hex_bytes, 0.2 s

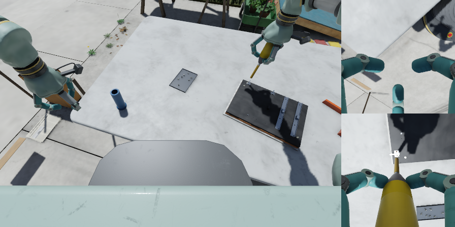R 393 422 529, 2 100 -2, -93 1 -38, 28, tips 0 -24 132, 18 10 132, -19 10 132. L -345 417 290, 0 100 0, 86 0 -50, 44, tips 0 30 133, 26 -15 133, -26 -15 133. Base. Head 0 59. Camera 1356, 0 86 52, 100 0 0

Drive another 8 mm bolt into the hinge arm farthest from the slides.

7ED82A7EE806803800E7E8008008008008008008008008007EA7D68127FA803800B0B8008008008008008008008008007E875578B800800
